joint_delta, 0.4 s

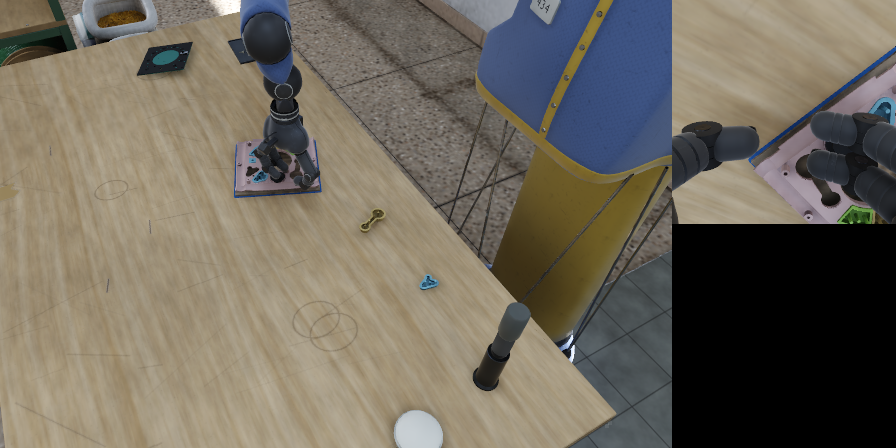R joints 91 54 -113 126 -71 -14 -135, 558 -286 836, 1 0 -100, 43 -90 0, 34, tips 0 -29 159, 15 27 161, -15 28 160. Torso joints 745. Base. Camera 876 565 1696, -31 -59 -75, -89 45 1

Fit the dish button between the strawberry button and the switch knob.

R501413499555490490595501t500500500i500501500m500500500 T490 B500500500
